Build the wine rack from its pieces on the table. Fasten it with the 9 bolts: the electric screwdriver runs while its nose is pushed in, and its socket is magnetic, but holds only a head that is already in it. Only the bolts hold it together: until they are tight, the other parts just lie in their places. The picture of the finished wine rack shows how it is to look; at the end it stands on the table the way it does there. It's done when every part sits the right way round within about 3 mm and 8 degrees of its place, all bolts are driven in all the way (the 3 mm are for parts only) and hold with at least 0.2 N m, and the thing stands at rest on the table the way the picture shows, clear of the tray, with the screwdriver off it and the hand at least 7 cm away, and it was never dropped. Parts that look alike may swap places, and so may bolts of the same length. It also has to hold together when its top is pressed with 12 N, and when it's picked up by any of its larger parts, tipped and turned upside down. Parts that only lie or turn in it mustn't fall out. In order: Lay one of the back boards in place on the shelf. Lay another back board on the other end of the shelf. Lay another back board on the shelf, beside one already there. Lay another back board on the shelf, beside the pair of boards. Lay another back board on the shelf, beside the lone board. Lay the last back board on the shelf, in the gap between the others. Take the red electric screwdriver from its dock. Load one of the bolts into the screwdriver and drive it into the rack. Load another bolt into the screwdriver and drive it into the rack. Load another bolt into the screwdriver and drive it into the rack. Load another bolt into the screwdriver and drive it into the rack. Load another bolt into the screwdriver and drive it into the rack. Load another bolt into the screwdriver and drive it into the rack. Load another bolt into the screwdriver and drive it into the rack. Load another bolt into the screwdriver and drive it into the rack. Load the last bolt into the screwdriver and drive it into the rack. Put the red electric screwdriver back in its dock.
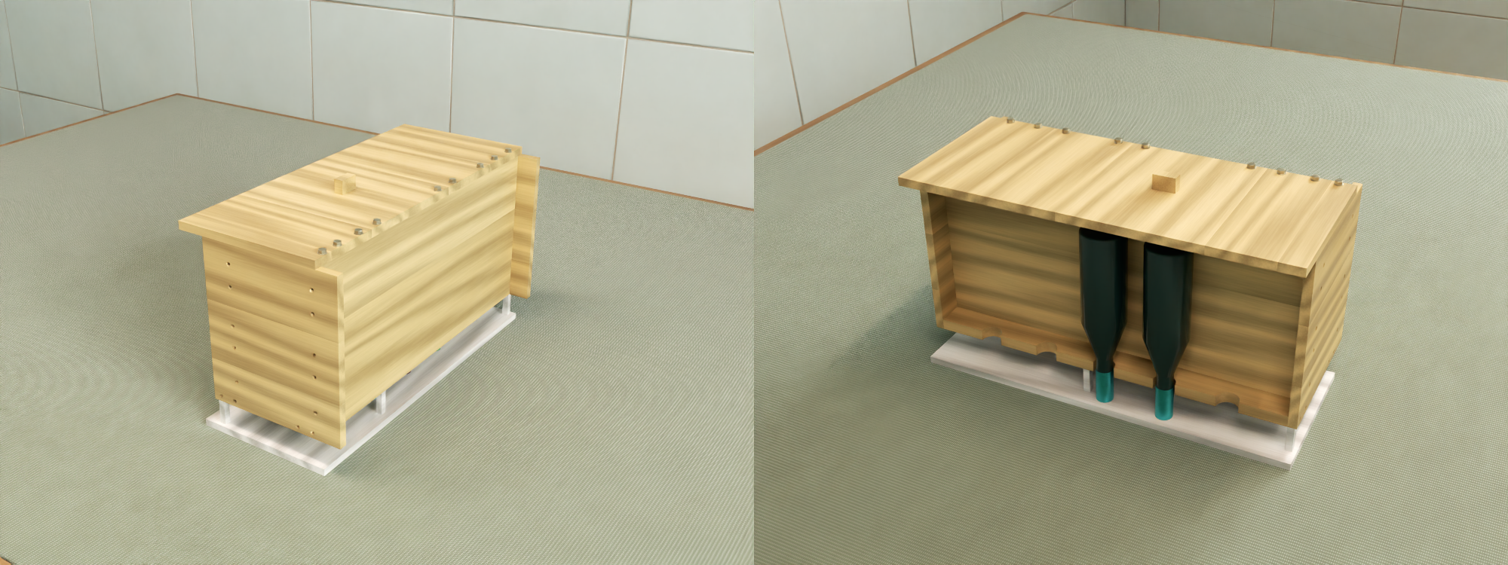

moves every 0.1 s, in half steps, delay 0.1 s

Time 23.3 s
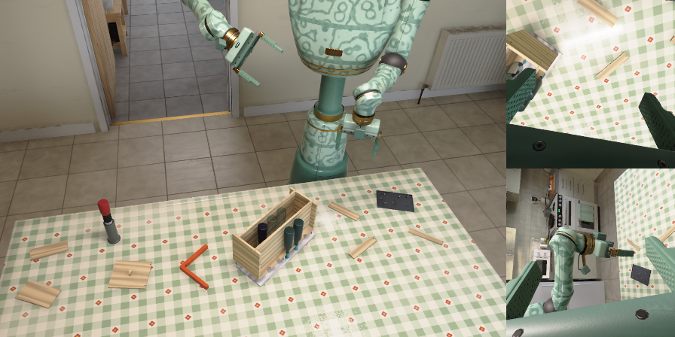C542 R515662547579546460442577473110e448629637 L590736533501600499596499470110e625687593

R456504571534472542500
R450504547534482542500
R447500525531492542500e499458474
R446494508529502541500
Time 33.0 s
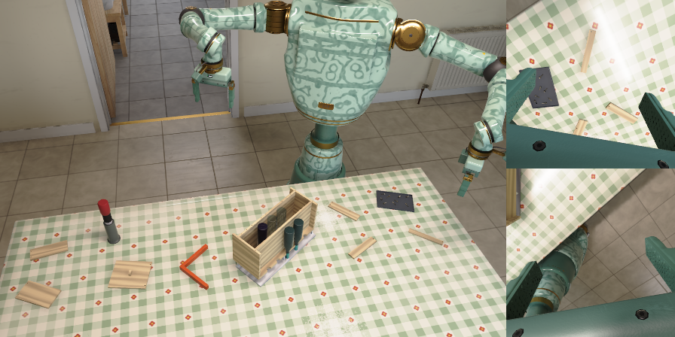C542 R472706558500600500404500530110e447663627 L680752508498600500450499413110e707681574

hold
R500506500 L499504501
R500512500e500514500 L500512500
R500522500 L500522500
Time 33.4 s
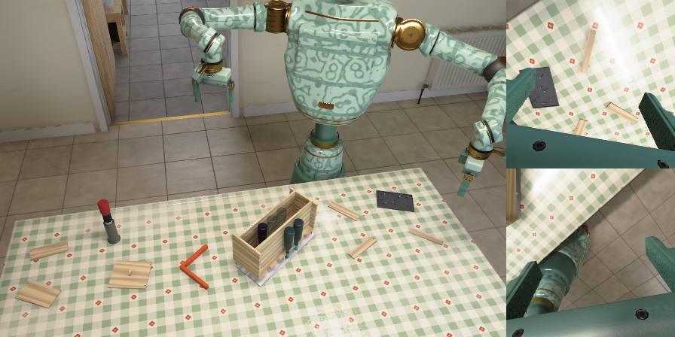C542 R472708558500600500405500530110e447664627 L680754508498600500450499413110e707682574

R500530500e499534499 L499532501e501530499
R500538500e499546499 L500538500e501538499
R501548501e496556498 L499548501e503546497
R500552500e496558498 L500552500e503548497
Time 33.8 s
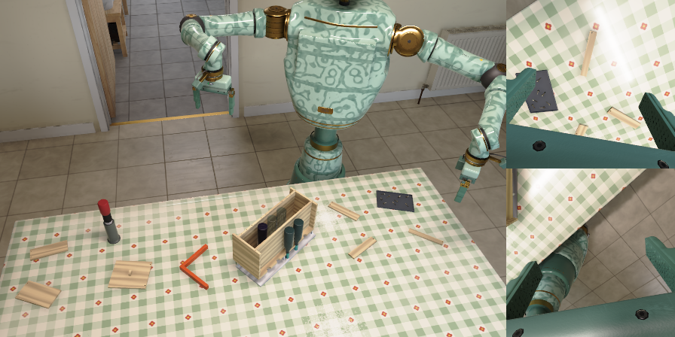C542 R472717558500600500405500530110e447673627 L679763508498600500450499413110e707690574

R500560500e496564498 L501560501e504554496
R500566500e495568497 L500566500e503558495
R500570500e493574495 L500570500e505560493
R500574500e492578497 L500572500e508560491
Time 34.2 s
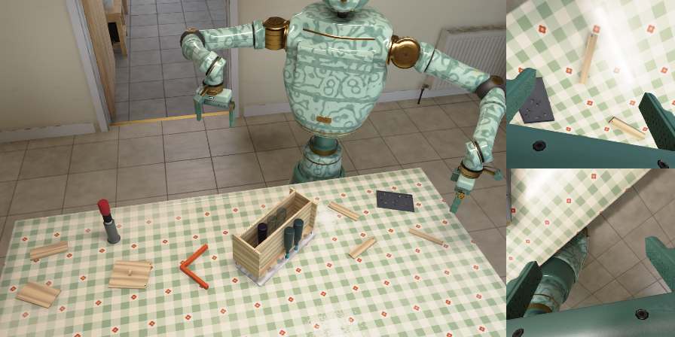C542 R472732558500600500405500530110e446688626 L679778508498600500450499413110e707702573

R500576500e490580495 L501574501e510560491
R499576501e486582493 L501574501e512560489
R499576501e485582492 L500574500e514558485
R500572500e481578490 L500572500e515554484
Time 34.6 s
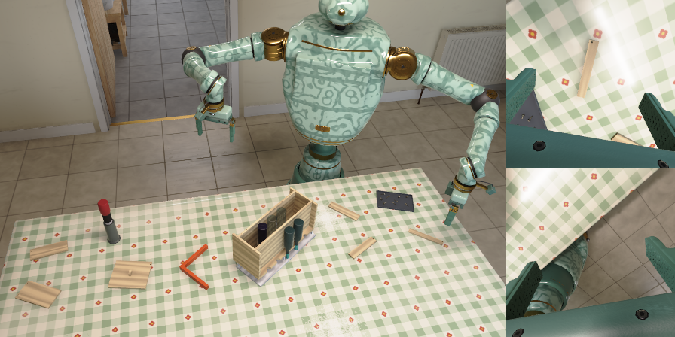C542 R471749558500600500405500530110e446705626 L679794508498600500450499413110e706714572

R501568501e477576489 L500570500e517550483
R501564501e474572488 L500564500e518544481
R501560501e472568487 L500558500e518538481
R500552500e470562487 L500550500e517532483
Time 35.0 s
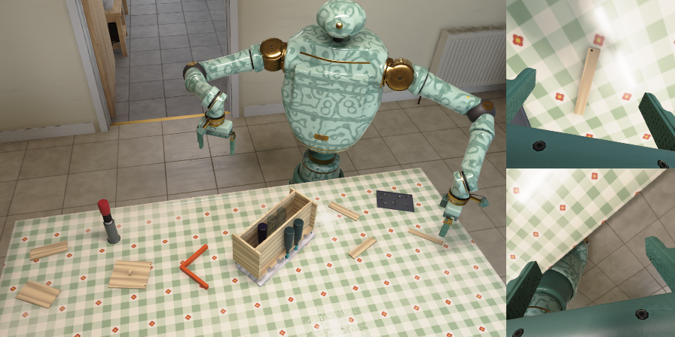C542 R472762558500600500405500530110e446720625 L679808508498600500450499413110e706723570

R499544501e468554485 L501544501e517526483
R500534503e467546487 L500536503e515520484
R500526503e468536488 L500526500e512512487
R500516503e471526488 L500516500e509508489
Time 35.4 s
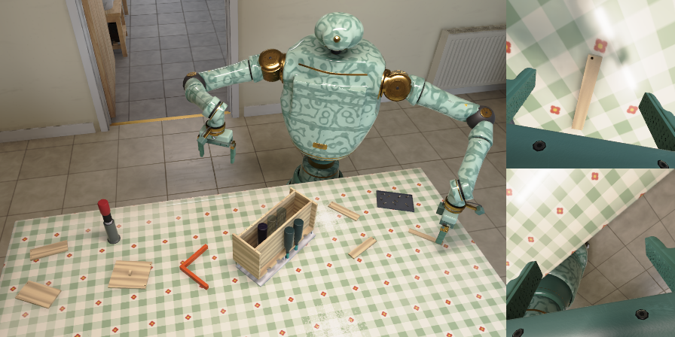C542 R471769558500600500405500530110e444729625 L679815508498600500450499413110e706727568

R501508501e475516490
Re479506492
Re483502493 Le503496497
Re489502496
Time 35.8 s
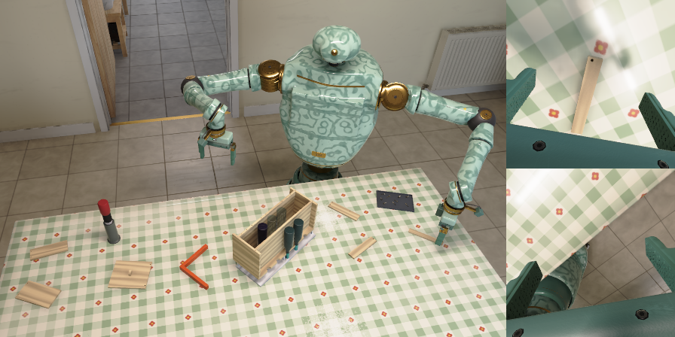C542 R472770558500600500405500530110e442731624 L679816508498600500450499413110e707728568

Le500490494
Re492502497
hold
R500504503
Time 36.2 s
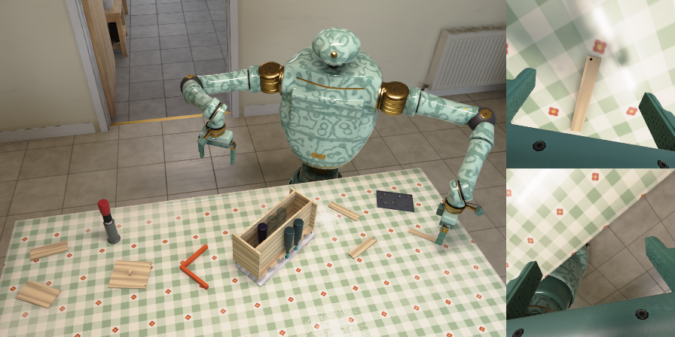C542 R472770559500600500405500530110e442731624 L680816508498600500450499413110e708729568

hold
hold
hold
hold
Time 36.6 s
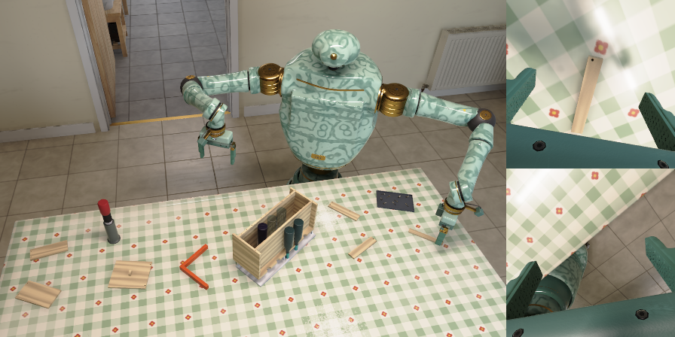C542 R472769559500600500405500530110e442731624 L679815508498600500450499413110e708729568

hold
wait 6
R500500500
L501494501500500500475
L501482501
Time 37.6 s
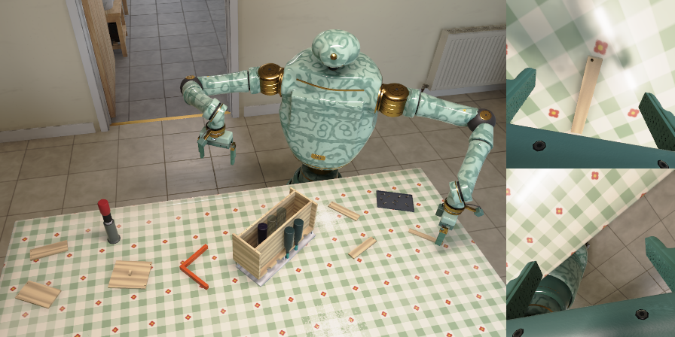C542 R472770558500600500405500530110e442731624 L679815508498600500450499413108e708729568

L500470503500500500462
L500466503
L501472501500500500493
L501496501
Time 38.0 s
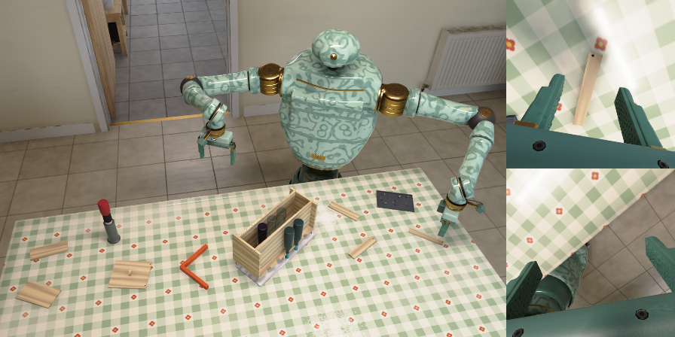C542 R472770558500600500405500530110e442731624 L680809508498600500450499413049e709728570

L501514501
hold
hold
hold
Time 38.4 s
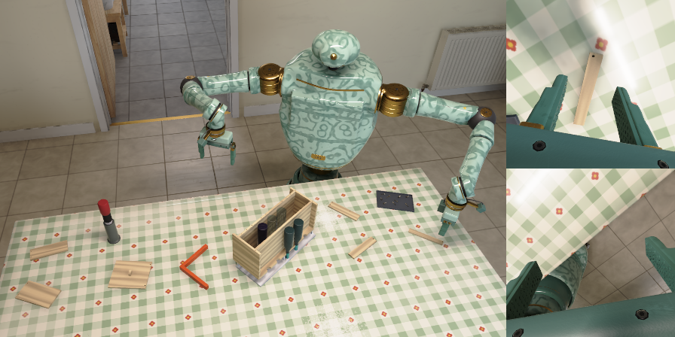C542 R472770558500600500405500530110e442731624 L680811508498600500450499413049e708728570

hold
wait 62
L500500500500500500495
L496514504
L490532506500500500492
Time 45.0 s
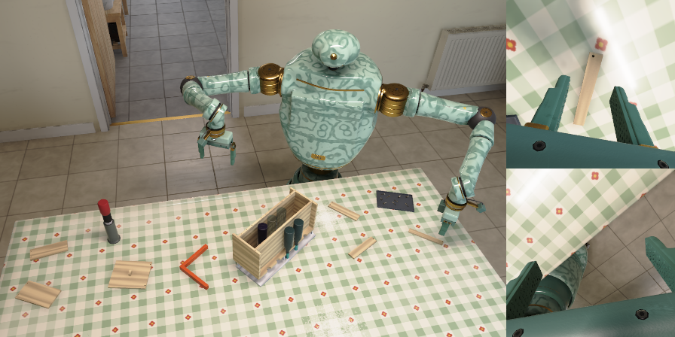C542 R472770558500600500405500530110e442731624 L679812508498600500450499413044e708729570

L484546509
L481554509
L481550509
L486538505
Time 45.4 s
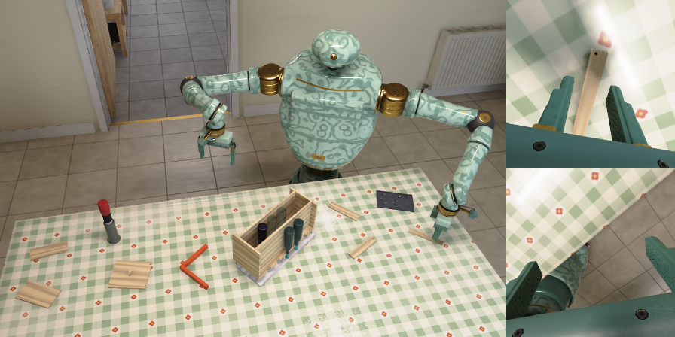C542 R472770558500600500405500530110e442731624 L676823510498600500450499413036e706731565

L493528504
L497522503500498500503
L499514501
L500506500
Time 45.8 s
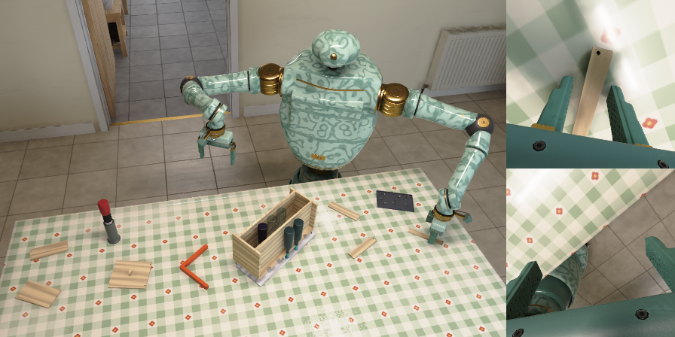C542 R472770558500600500405500530110e442731624 L675828510498600500451499413039e705732563

L501500501497500500496
hold
L500498500500500500500
hold
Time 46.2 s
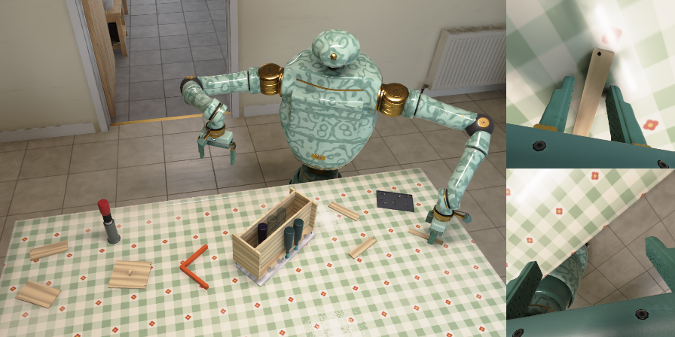C542 R472770558500600500405500530110e442731624 L675828511498600499451499413035e705732563

hold
hold
hold
L501500501
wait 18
L500498500500500500465
hold
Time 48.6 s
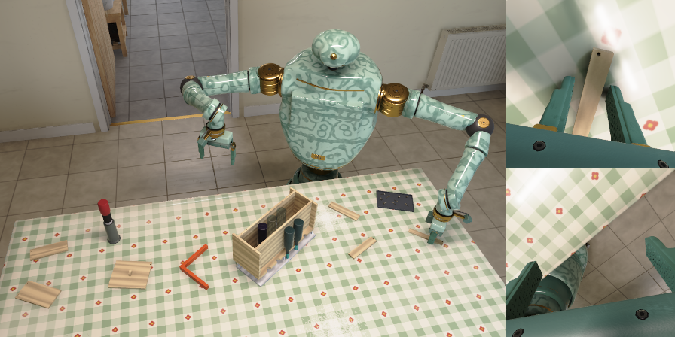C542 R472770558500600500405500530110e442731624 L675828510498600500451499413030e705732563

hold
hold
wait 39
L500486500500504500500
L500466500500508500500
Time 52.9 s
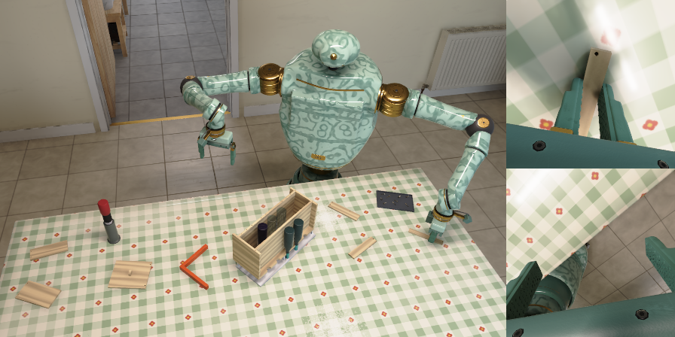C542 R472770558500600500405500530110e442731624 L675827510498600500450499414018e706732563

L480448502500524500500
L453438504500546500500
L430442508500560500500
L416454513501564499500
